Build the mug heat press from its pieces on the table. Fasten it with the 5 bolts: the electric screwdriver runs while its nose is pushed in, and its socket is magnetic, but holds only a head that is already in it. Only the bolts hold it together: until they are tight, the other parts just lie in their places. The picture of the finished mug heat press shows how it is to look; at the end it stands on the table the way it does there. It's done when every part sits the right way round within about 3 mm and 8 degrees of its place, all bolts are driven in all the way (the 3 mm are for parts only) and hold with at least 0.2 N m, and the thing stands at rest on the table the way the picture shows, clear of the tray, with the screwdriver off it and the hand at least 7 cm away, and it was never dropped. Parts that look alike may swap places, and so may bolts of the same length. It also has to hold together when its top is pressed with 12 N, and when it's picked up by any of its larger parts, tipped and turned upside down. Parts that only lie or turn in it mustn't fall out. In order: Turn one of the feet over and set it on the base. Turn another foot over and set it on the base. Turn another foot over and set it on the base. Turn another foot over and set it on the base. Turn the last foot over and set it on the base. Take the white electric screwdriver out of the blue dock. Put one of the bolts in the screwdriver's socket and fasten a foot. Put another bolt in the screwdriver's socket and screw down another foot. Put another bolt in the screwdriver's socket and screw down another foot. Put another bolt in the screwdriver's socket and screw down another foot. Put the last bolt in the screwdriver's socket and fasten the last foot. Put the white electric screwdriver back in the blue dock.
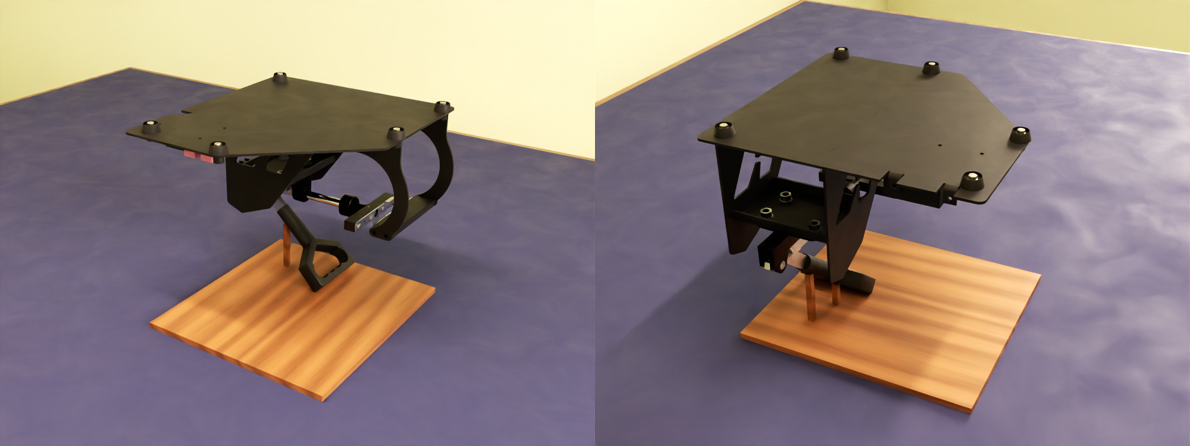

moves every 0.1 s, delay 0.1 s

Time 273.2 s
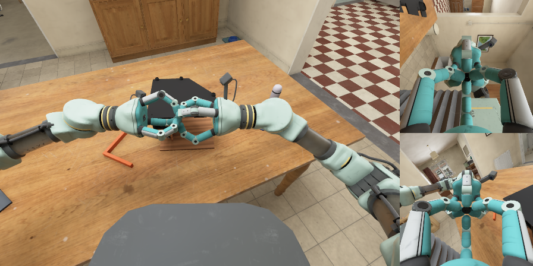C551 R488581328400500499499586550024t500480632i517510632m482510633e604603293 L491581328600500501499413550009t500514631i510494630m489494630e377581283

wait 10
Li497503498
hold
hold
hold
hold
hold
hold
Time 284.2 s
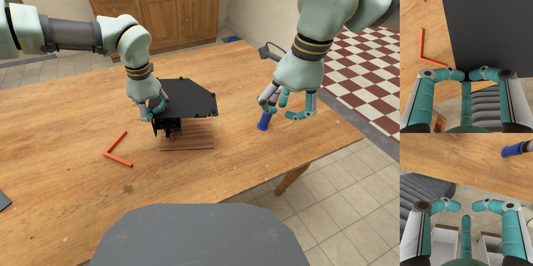C550 R546582329500600500599500513024t500480632i517510632m482510633e608531298 L458609354501600500589499545009t500514631i510494630m489494630e404530312

hold
L500499497
Lt500498499i498501499m503502498
Lt500499500i499500500m501501500
Lt500501500i501499500m499500500
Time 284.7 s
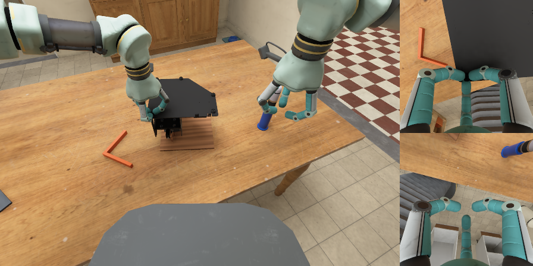C550 R546582329500600500599500513024t500480632i517510632m482510633e608531298 L458609353501600500589499545009t500514631i511494630m490494630e404529312

Lt500502500i502499500m498499500
L499498499t500500499i501500500m500500499
Lt500501499i501499500m499499499
L500497499t500503500i503498500m497498500
hold
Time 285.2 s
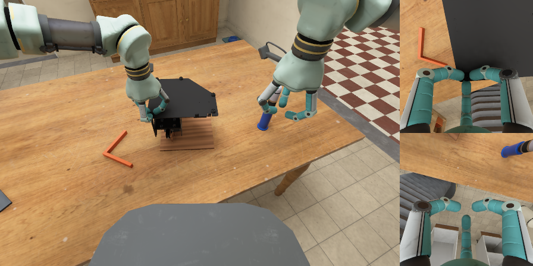C550 R546582329500600500599500513024t500480632i517510632m482510633e608531298 L458609353501600500589500545012t500515631i512494630m488493630e404529312

Lt500503501i503498501m497498501
Lt500502501i503498502m497499502
Lm498499502
Lm498499501
Lm499499501
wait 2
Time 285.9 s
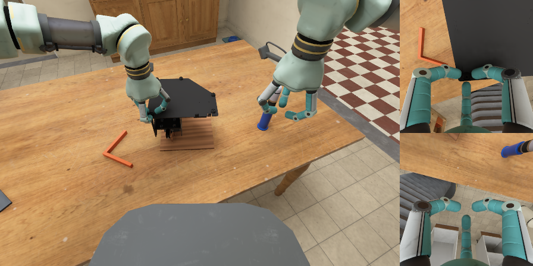C550 R546582329500600500599500513024t500480632i517510632m482510633e608531298 L458608353501600500589499545023t500520632i517491632m483490633e404529312

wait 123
R500499499500501500500
R502501501502504502500 L499497498
R506504505504508504500 L498495498
R511508511507516508500 L499491499
R514512516509523511500 L499486498
R516515519510530516500 L497480494
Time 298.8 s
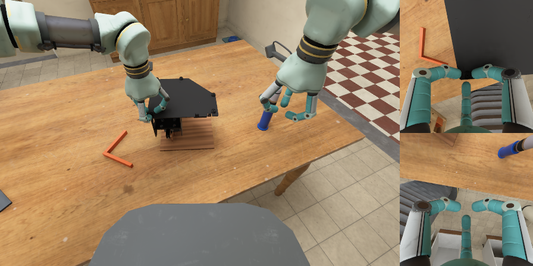C550 R548584332495600505600505502024t500480632i517510632m482510633e611534296 L458607353501600500589499545023t500520632i517491632m483490633e404529311

R517516519511534519500 L494474488500499500500
R516514518510536522500 L489469479500498500500
R515512517509536523500 L485465471500496500500
R514510515508535525500 L481463462500495501500
R513511514507534527500t500498501i502501501m499501500 L478464457500494501500
